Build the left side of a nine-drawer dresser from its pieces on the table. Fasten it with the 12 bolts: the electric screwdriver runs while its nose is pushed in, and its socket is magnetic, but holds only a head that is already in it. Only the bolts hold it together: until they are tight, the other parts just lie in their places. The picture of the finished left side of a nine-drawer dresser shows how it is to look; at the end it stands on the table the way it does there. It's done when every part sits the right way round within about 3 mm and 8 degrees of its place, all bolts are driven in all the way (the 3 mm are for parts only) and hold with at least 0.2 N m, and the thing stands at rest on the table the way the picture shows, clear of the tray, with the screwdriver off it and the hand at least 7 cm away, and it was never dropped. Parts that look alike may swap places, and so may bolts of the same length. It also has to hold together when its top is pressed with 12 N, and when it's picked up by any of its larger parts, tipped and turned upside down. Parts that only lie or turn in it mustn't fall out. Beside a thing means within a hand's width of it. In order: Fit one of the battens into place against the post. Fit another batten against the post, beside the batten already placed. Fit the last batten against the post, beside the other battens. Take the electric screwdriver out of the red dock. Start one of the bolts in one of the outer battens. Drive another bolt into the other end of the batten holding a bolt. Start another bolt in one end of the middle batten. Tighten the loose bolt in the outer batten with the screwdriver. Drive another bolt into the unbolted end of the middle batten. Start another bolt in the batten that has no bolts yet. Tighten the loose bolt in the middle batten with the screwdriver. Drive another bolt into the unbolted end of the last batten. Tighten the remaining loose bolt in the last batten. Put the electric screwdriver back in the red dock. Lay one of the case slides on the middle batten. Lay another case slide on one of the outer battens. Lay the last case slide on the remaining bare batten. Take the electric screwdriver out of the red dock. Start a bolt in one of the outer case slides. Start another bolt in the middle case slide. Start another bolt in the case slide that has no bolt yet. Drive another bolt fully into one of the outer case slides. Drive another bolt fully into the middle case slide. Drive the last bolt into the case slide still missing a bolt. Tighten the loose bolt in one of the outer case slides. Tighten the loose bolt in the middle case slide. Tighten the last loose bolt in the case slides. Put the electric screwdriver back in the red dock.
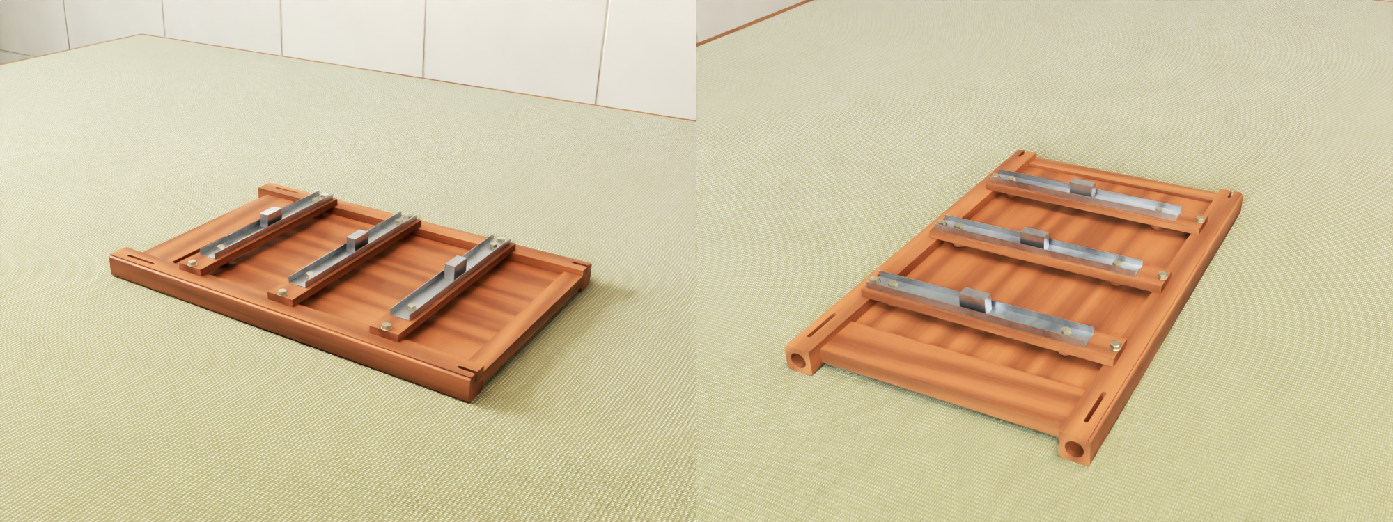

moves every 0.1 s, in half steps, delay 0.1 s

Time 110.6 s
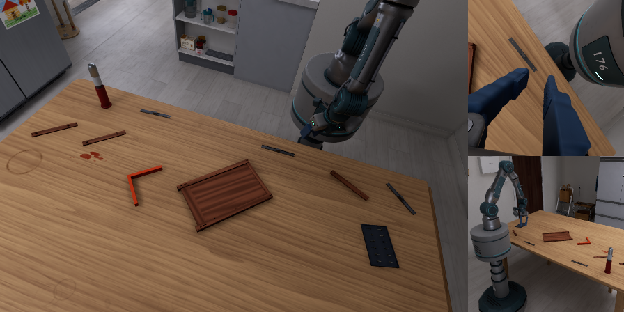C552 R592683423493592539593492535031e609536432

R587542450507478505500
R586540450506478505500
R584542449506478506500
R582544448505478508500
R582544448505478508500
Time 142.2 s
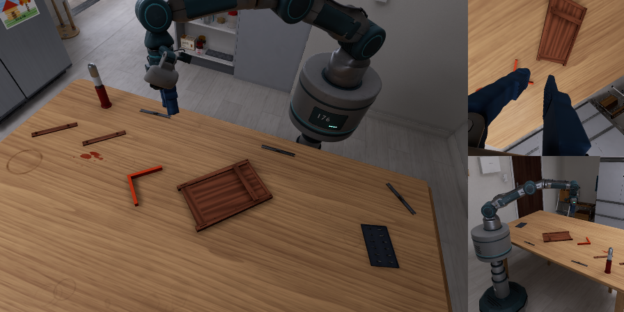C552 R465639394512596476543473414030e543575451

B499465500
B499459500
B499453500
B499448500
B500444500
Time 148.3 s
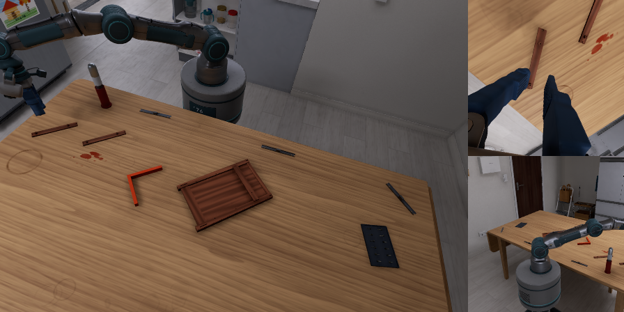C552 R325699441516596477543473414030e402630497

Re516550508
Re513540506
Re509534503
Re504526501
R506498502
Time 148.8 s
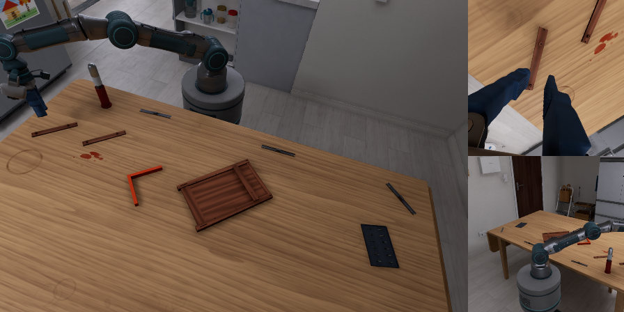C552 R326700442513596476543473414030e404635498

hold
hold
hold
hold
hold
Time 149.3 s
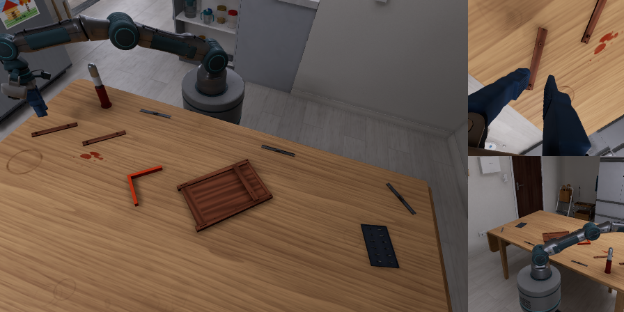C552 R326700442512596476543473414030e405636498

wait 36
R504496501500500500489
R504502501
R504508501
R503520503
R501530503
R501542503
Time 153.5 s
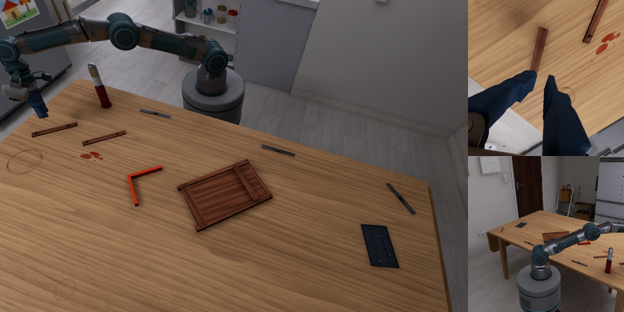C552 R326703442512596476543473414019e405636498

R502548501
R502548501
R502540501499498502500
R502528501
R504516501
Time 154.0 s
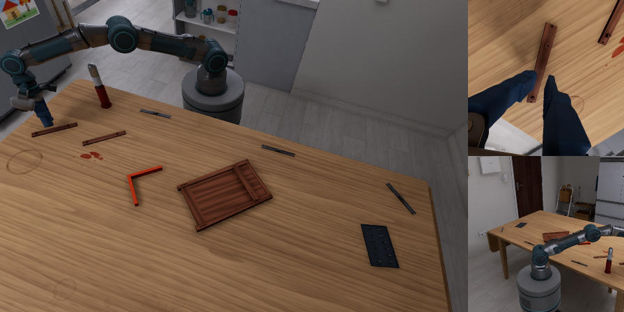C552 R326715442513596476543473414019e404639498

R504508501
hold
hold
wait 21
R501498503
R501504503498500499500
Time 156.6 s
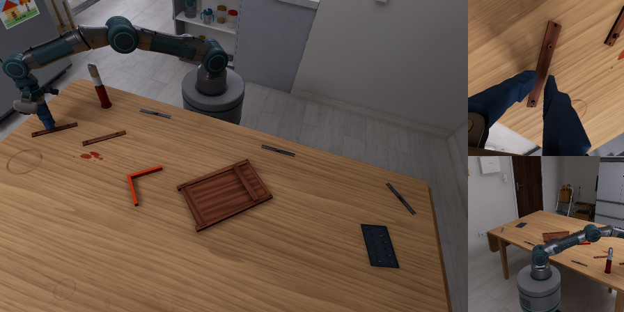C552 R326718442512596476544473414019e403639497

R501510504
R503510503
R503508503
R503506503
R503504503
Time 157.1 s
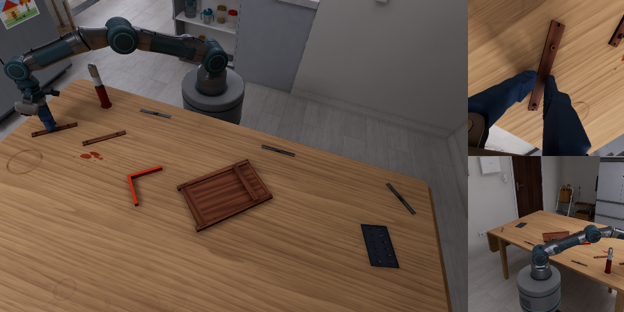C552 R326721442513596475544472415019e403640498

R504502501
R503502499
R502502501
R502502501
R504502499
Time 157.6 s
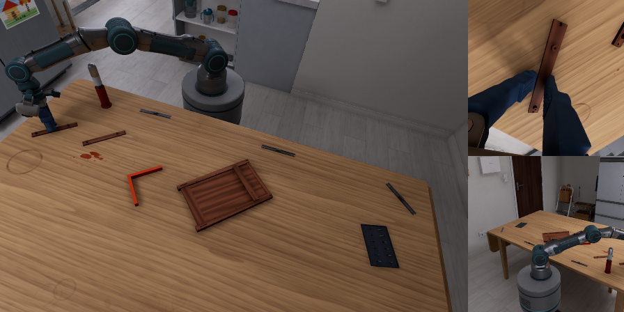C552 R326722442513596475544472415019e403641498

R505502497
R506502496
R506504496
R506504494502500501500
R506504494504500501500
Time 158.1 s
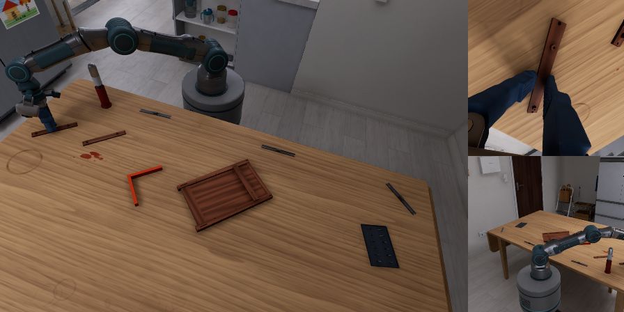C552 R326722441512596475544472414019e403641497

R506504494508500503500
R505504498513500506500
R504498499516500510500
R506496500517500511494
R504496500518500509500
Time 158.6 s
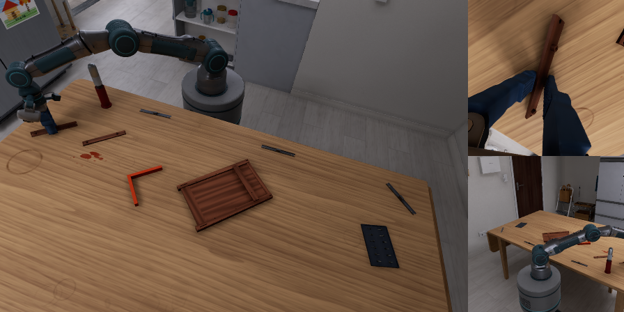C552 R327723440508599485545483412019e405641494

R504496502518500510500
R502498501516500509500
R501496503512500508500
R501498503507500503500
hold
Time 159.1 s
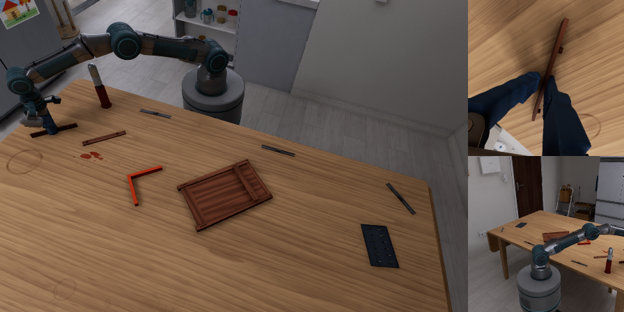C552 R327723440500600499545499411013e407641489

hold
R504496502500500500488
hold
hold
hold
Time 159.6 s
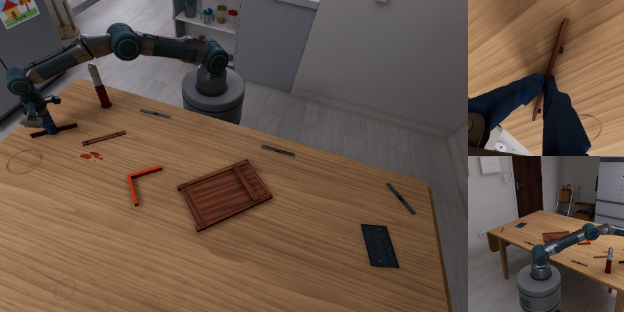C552 R327723440500600500545499411005e407641489

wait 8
R504494502
R504486502
R504470502
R504454502
R504438502
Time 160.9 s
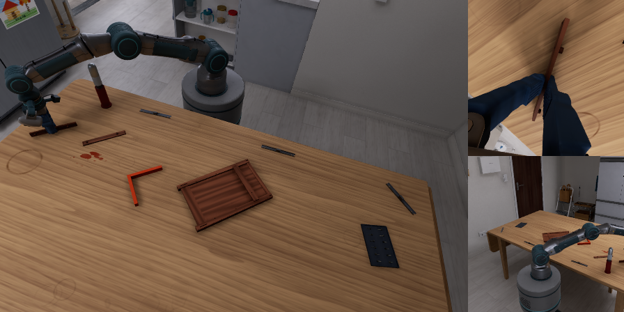C552 R327721440500600499545499411005e408640489

R504430502
R504440502
R504458502
R504478502
hold
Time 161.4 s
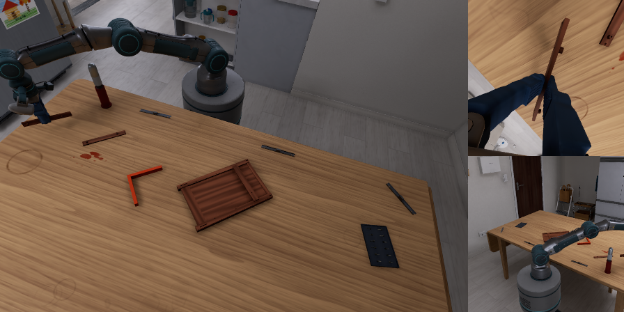C552 R327706440500600499545499411005e409637489

hold
hold
R504496502
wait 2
B500506500
B500517500
B499530500
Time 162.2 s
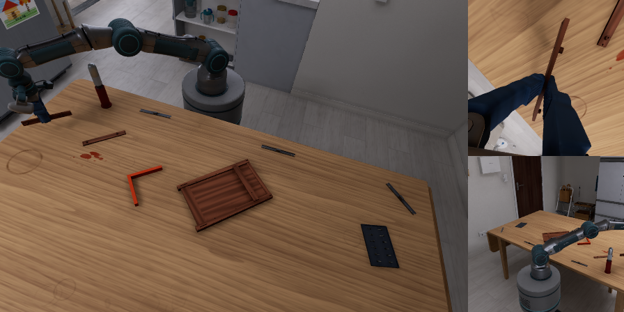C552 R328706440501600499545499411005e410637489

B499542500
B499552500
B499559499
B499562499
B499563500
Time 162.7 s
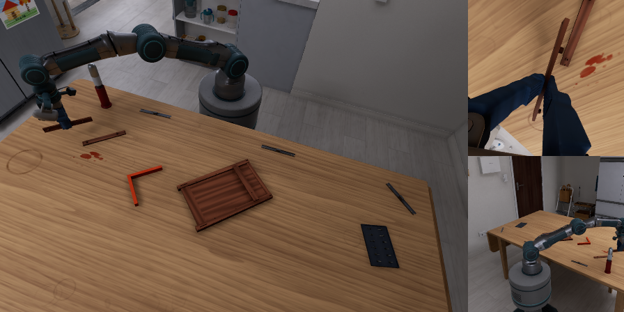C552 R354705432500600500545499411005e432637482

B498561500
B498556500
B499548500
B500537500
B500525500
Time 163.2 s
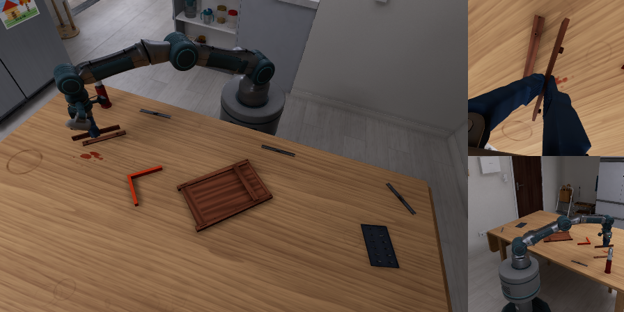C552 R382705424500600500545499411005e462637474

B500512500
hold
hold
hold
hold
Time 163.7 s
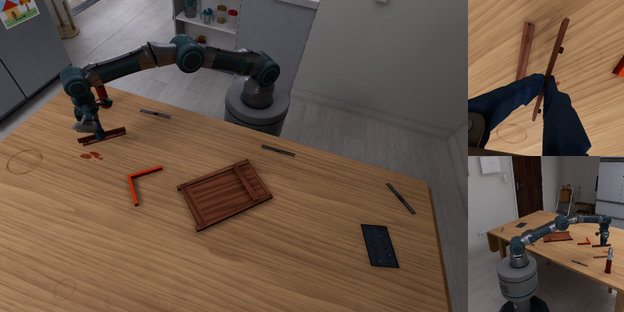C552 R386706422501600499545499411005e468638472

hold
hold
hold
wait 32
R506496501
R516496499500504500500
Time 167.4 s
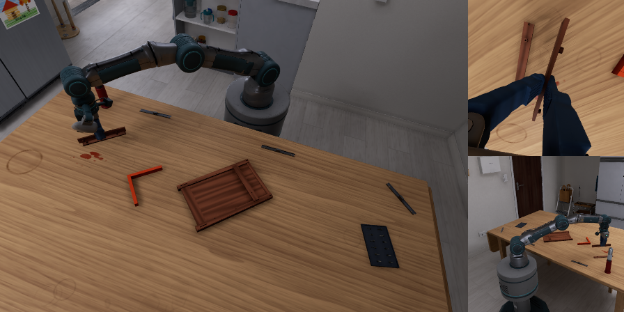C552 R386705422501600499545499411005e468637472

R530496493499510497500
R550494484500516496500
R569496479501522494500
R587496473500528494500
R596496470501532492500
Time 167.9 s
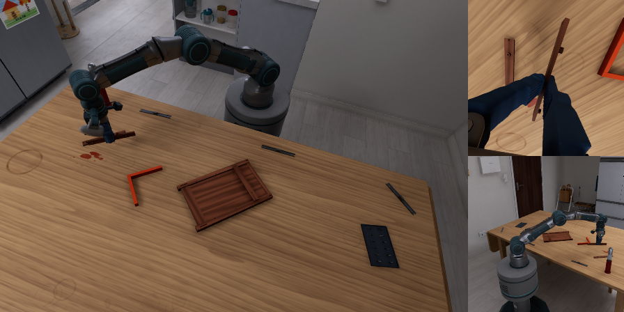C552 R398705418504600499532498405005e474629471

R601496469502534492500
R602500467504534491500
R602500467506534491500
R603500470505534490500
R603498469506534490500
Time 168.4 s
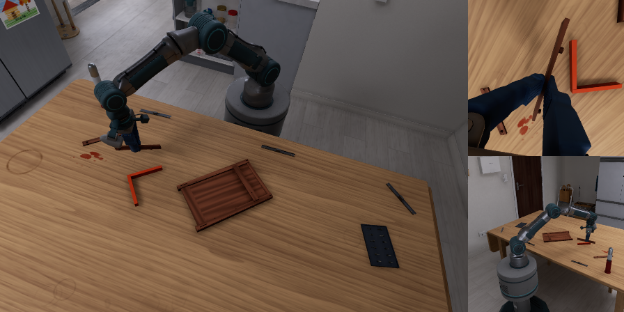C552 R425706409511599501500501400005e487615468

R603496469508534492500
R601496467509534491500
R600496467509534493500
R597496467509534492500
R597496470511534493500
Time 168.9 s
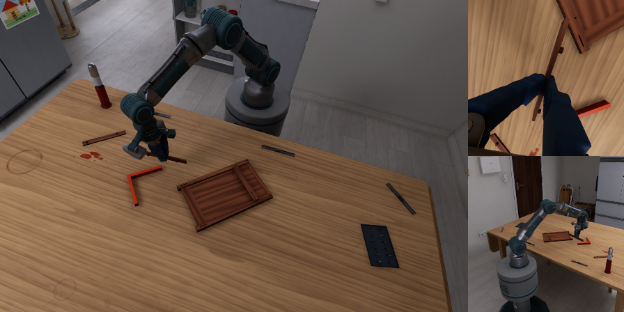C552 R452706400518598504468510406005e499608465

R599496469513534494500
R601496468513534495500
R601496466514534496500
R600496467513534495500
R601496467514534496500
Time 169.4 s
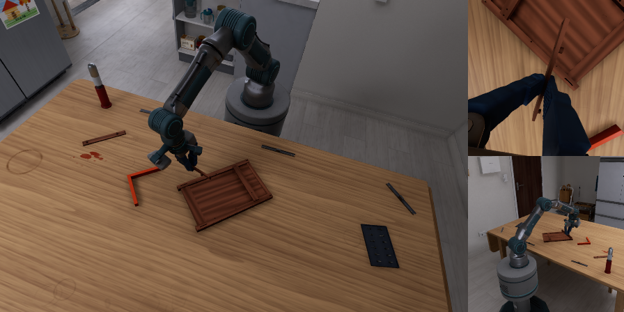C552 R479706391524597509441522423005e509605460

R603496466515534497500
R601498467516534498500
R594502472516532497500
R578514477513526499500
R558526486510518498500
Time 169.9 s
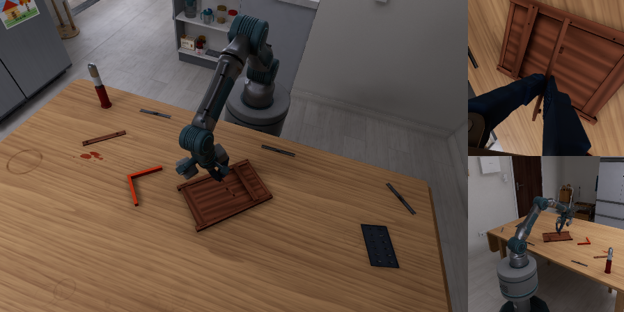C552 R505706382529594515421533448005e519606454

R533538492506510500500
R513540497503506500500
R503532503
R500518503
R500506503
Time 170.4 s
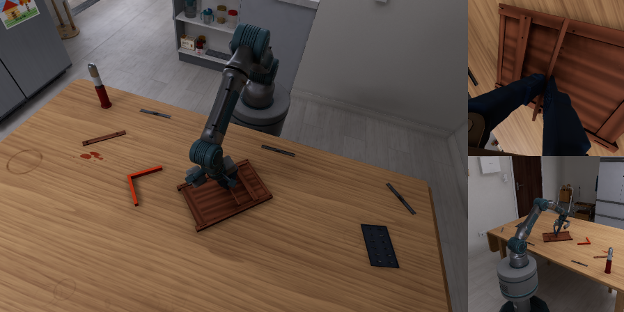C552 R512716381531594517417535456005e521610449

hold
hold
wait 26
R497500500
R494506498
R494510498498500499500
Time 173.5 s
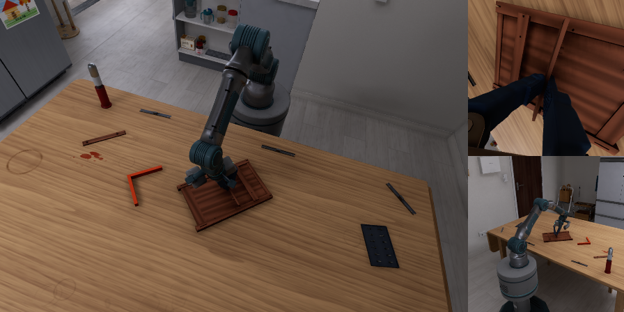C552 R511717381531594517417535456005e521611448

R497508500
R499504502
hold
R502500501500500500514
R502498501500500500506
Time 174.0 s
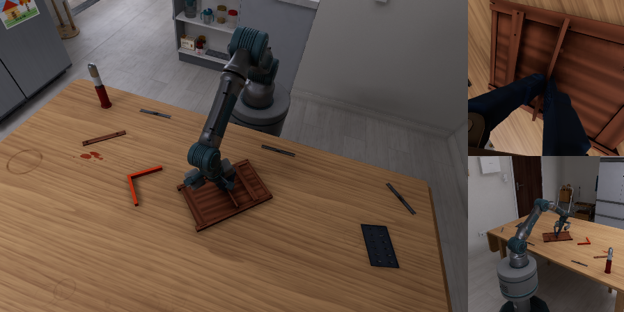C552 R510719380531594516418535456005e520612447

hold
hold
R499498502
R496500499
R491500498
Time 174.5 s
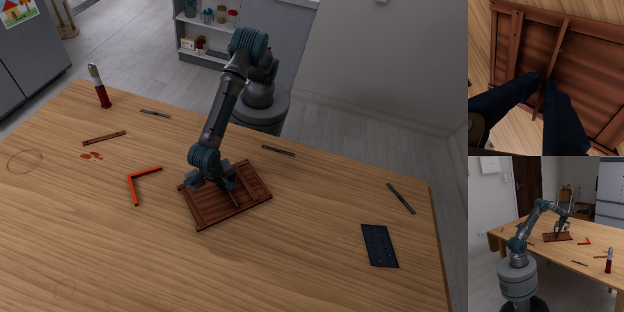C552 R510719380531594516418535456012e520612447

R490500497
R488500496
R487500494
R490496497
R494492498499500502500
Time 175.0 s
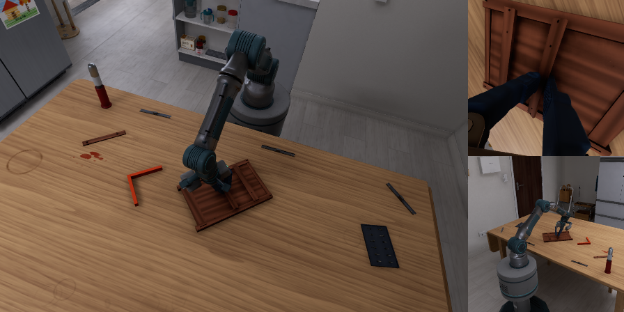C552 R507720379531593517418535456012e518614446

R501486493497500507524
R503482484493500512500
R506480477490500520500
R506482469487500527500
R508484469486500527500
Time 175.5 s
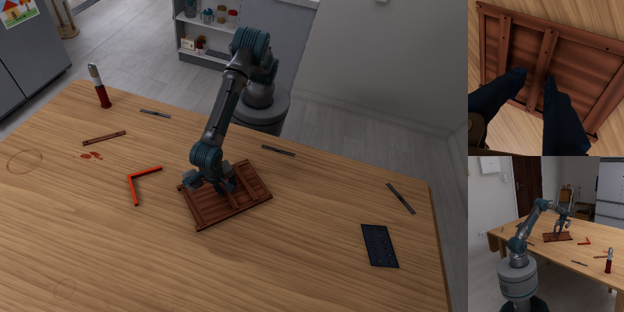C552 R507716374520597511414523454036e522612447

R507488478489500519500
R503492488492500512500
R502496497
hold
hold
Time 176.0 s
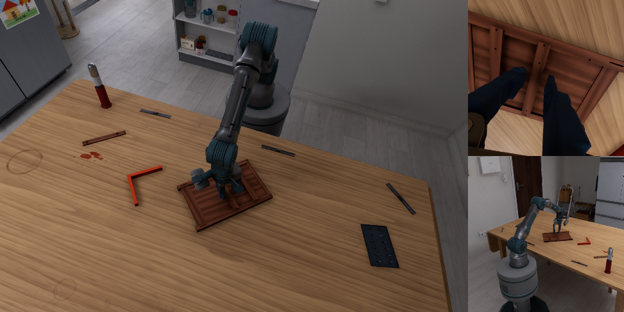C552 R508715370508600504412509453036e527608449

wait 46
R501492503
R501484503500500500483
R492472505500498500500
R482464510498494499500
R459466522497486498500
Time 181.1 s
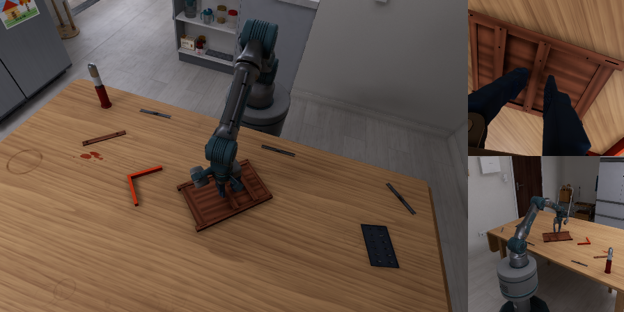C552 R507711370508600504413509452019e527607450

R437472533495480497500
R417482541493474496500
R408494547494470495500
R406500552493470496500
R404498553491468497500
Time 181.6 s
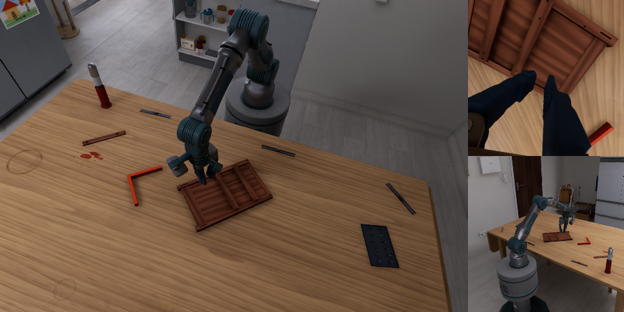C552 R487706380511599500426509433019e519603457

R404496551493468498500
R404498548492468499500
R407500546492468499500
R406498547490468500500
R405498548489468502500
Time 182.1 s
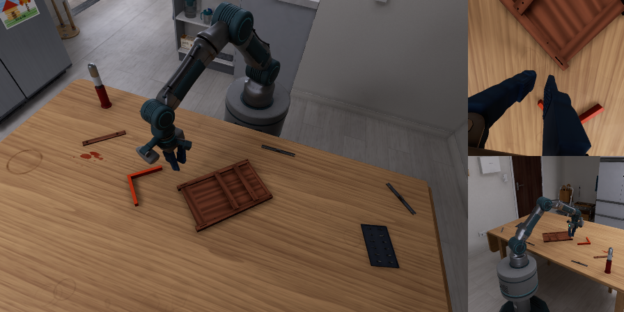C552 R461706393515599496450504414019e507604464

R406496549489468501500
R406496550490468502500
R408496549488468503500
R409498549489468504500
R409498552489468505500
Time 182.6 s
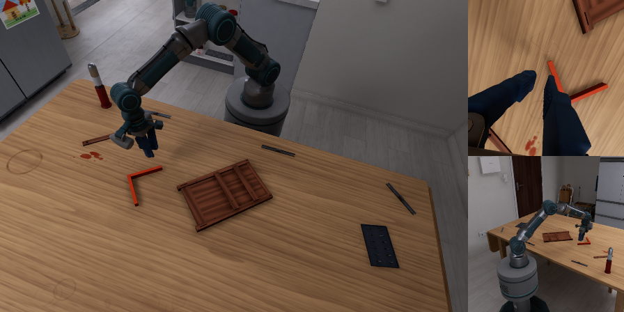C552 R435706406516598489478493403019e493608470

R407500551489468505500
R407498552487468506500
R407496552487466507500
R407494553488466509500
R406498552488468510500
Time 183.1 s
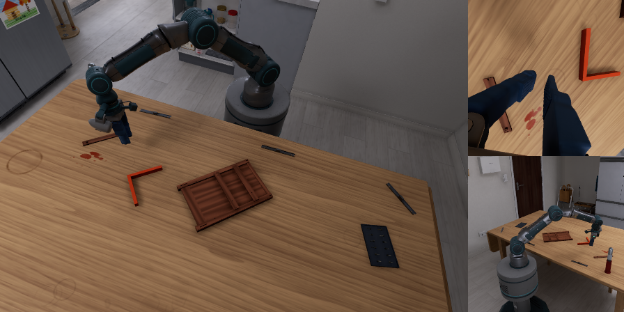C552 R409706420516597483510481402019e479616477

R407500550487468509500
R412500547489470509500
R420500541490472511500
R436510531492478508500
R455522523494484507500
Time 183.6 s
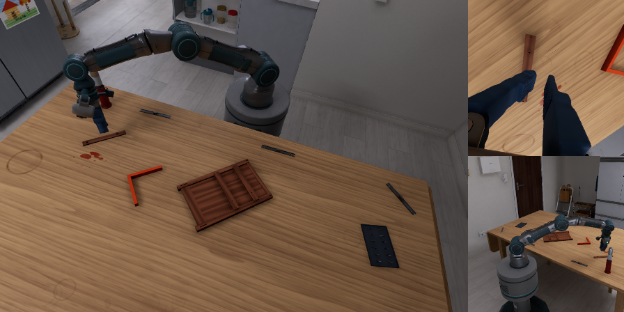C552 R384707432514596477539473412019e464633483

R476538511
R490546505499496502500
R497542501499498502500
R500528500
R504510501
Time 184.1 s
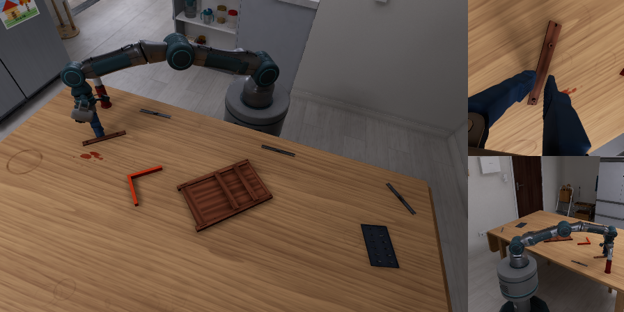C552 R379718434514596476545472415019e459644484

R504502501
hold
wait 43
R504500501
R506506502499502502500
R506508502
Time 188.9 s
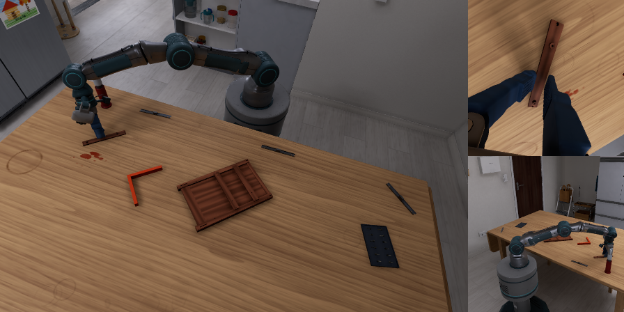C552 R379719434513596476544472415019e459644484

R504506501
R504506501
R504504501
R504502501500500500500
R502504501
